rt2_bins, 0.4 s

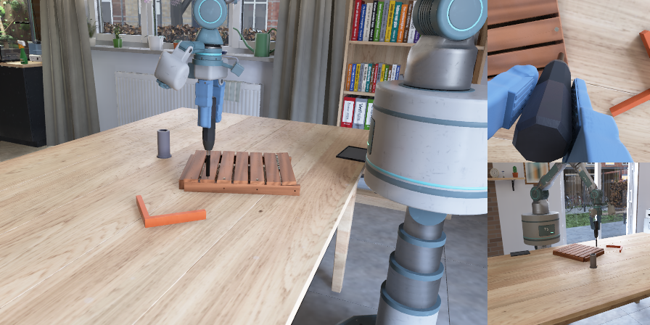R 525 280 185, 3 1 -100, 6 100 1, 29. Base. Camera 65 1122 405, 37 -87 -32, -92 -40 3

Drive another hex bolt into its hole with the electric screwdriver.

0 128 128 124 128 128 128 255 128 128 128
